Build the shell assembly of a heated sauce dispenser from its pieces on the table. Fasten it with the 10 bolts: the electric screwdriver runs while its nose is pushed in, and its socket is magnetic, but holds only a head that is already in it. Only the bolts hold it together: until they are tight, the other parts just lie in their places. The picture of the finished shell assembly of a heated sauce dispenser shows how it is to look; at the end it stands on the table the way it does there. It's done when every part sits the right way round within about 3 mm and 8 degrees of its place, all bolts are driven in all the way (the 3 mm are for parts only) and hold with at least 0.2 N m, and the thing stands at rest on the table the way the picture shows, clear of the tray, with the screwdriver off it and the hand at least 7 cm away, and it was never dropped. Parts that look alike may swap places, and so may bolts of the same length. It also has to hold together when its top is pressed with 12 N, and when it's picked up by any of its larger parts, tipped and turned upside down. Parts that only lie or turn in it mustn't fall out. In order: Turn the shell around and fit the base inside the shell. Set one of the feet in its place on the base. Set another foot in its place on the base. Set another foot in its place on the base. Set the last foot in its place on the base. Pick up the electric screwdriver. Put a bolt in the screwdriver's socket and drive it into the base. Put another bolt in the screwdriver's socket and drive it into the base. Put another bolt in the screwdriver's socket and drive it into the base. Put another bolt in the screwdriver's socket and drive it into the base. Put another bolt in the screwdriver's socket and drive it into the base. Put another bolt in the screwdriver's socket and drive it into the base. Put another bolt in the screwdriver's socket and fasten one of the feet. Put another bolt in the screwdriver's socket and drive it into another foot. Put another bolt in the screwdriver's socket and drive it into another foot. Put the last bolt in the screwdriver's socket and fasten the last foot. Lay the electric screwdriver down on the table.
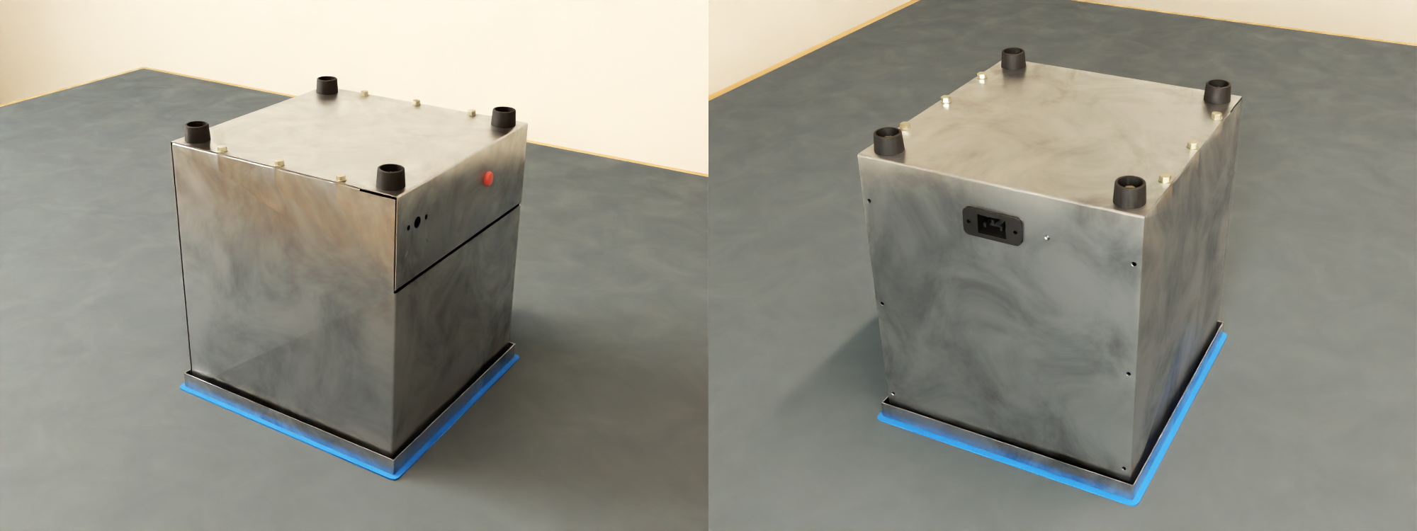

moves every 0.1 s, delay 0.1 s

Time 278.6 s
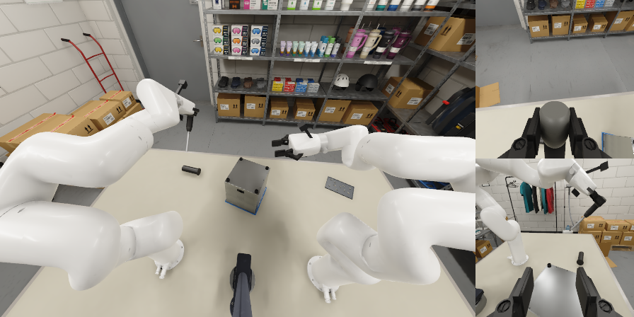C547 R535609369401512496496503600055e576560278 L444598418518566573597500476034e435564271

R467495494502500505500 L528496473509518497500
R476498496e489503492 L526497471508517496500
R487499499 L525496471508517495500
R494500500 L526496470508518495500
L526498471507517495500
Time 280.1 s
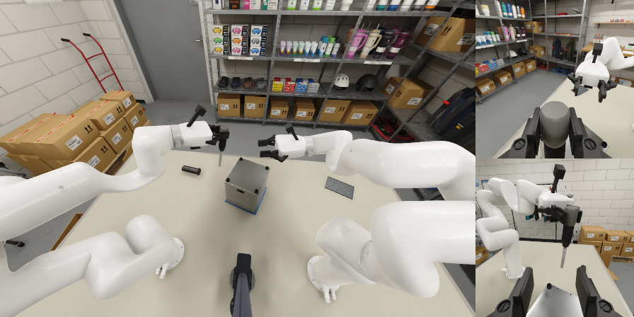C547 R522607366400505496496500600055e570562273 L487594373591519538539499408034e388579257

L533501484503517491500
L533502488502517491500
L532504491501516492500
L526503494501512493500
L518503496501508495500
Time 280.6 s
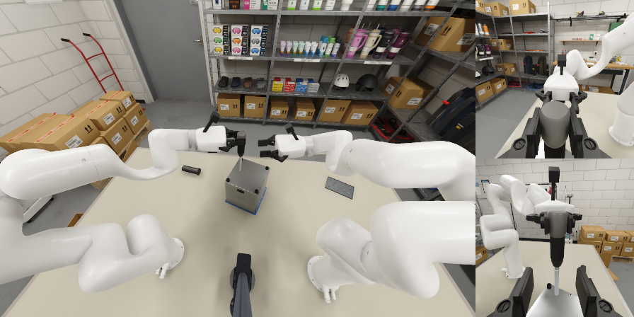C547 R522607366400506496496500600055e570562273 L503595367599503510510499401034e386573274

L511501499501505496500
hold
L502500500
L500499500
hold
hold
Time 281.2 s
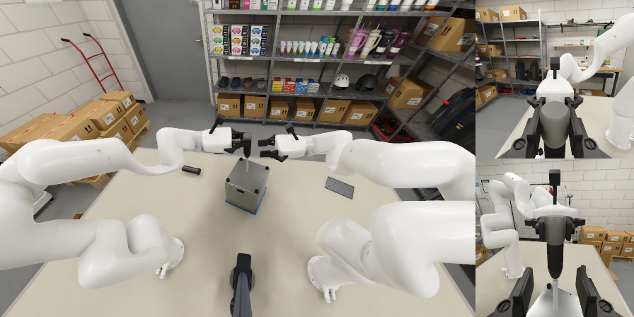C547 R522607366400505496496500600055e570562273 L507596366600499504504500400034e390569280

hold
L500499500500501500500
hold
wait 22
R499500500
R495500500
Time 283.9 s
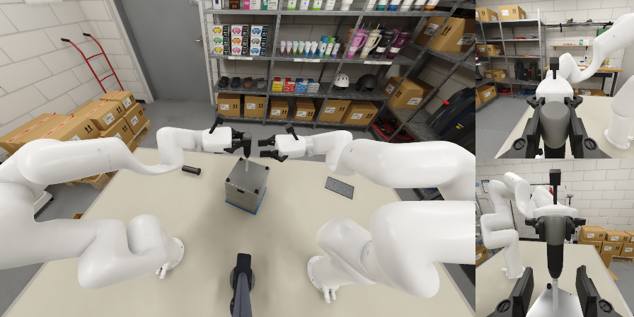C547 R522607366400505496496500600055e570562273 L507595366600499503503500400034e390569280

R490500500501500499500
R484500500501500498500
R481499500
R478500499500500498500
R480501500500501498500
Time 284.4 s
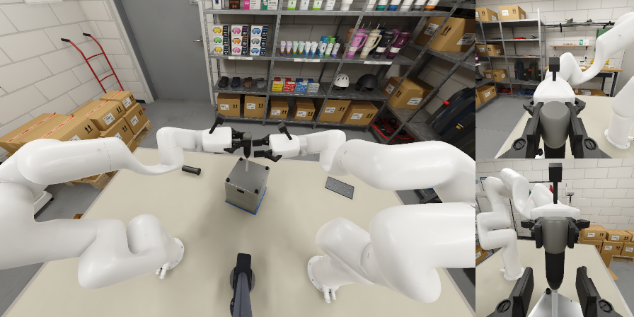C547 R515607366400507496496500600055e569562272 L508595366600499503503500400034e390569280

R482500500
R485501499
R488501499
R490501500
R493501500
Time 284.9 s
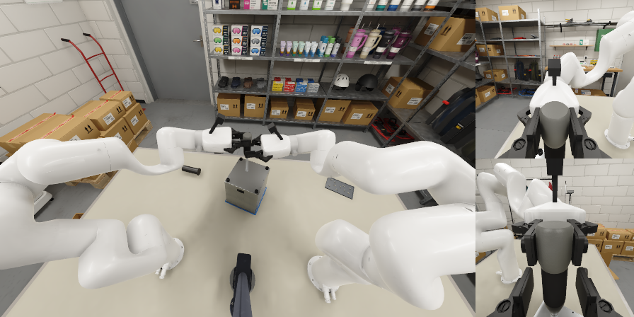C547 R507608366400509497496500600055e568563270 L507595366600499503503500400034e390569280

R496500500
hold
hold
R500500500500500500463
hold
hold
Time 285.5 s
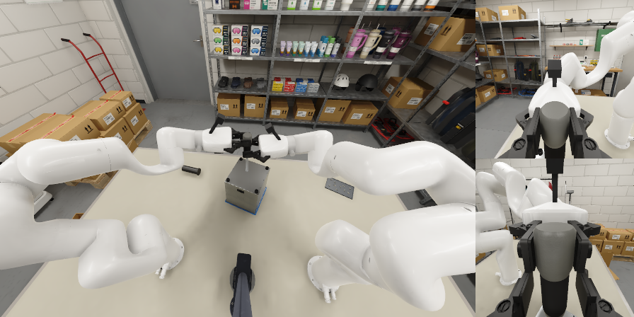C547 R505608366400509497497500600055e567563269 L507595366600499503503500400034e390569280

hold
hold
hold
L500500500
hold
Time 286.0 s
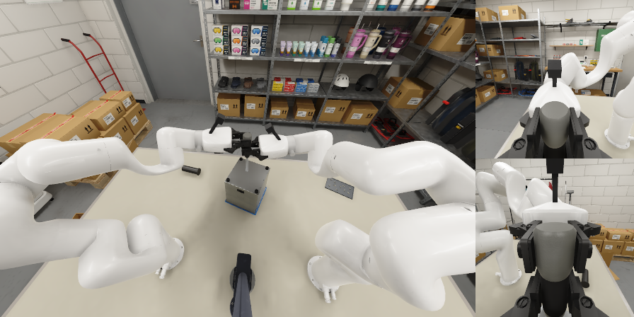C547 R505608366400509497497500600028e567563269 L507595366600499503503500400034e390569280

hold
hold
hold
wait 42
L500500500500500500526
hold
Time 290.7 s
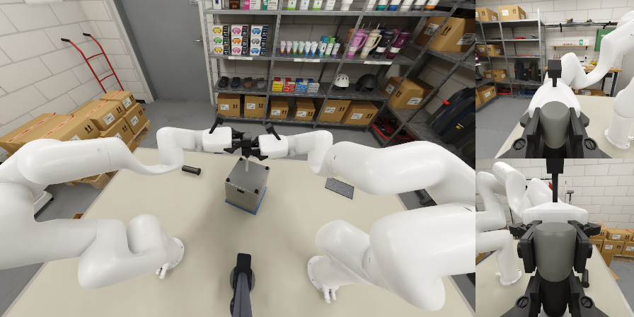C547 R505608366400509497496500600028e567563270 L508596366600499503503500400034e390569280

hold
hold
hold
hold
hold
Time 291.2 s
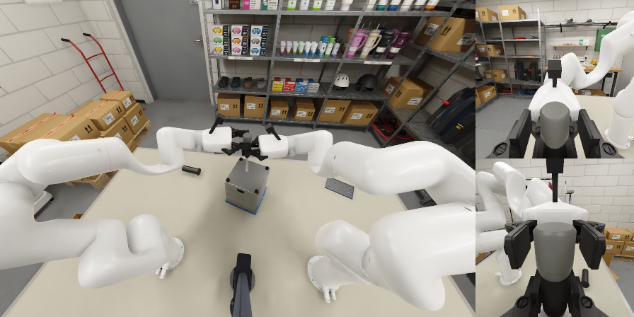C547 R505608366400509497497500600028e568563270 L507595366600499503503500400060e390569280

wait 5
L499500500
L495500499
L489501499
L482501500497500501500
L476502500494500502500
L474500500491500503500
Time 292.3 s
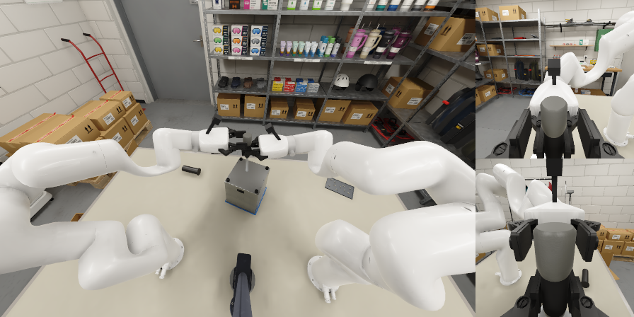C547 R505608366400509497497500600028e568563270 L503596366600499503503499400060e388570278

L476500500488499504500
L482499499485499506500
L487500499483499506500
L490498500482499506500
L493499500481499506500
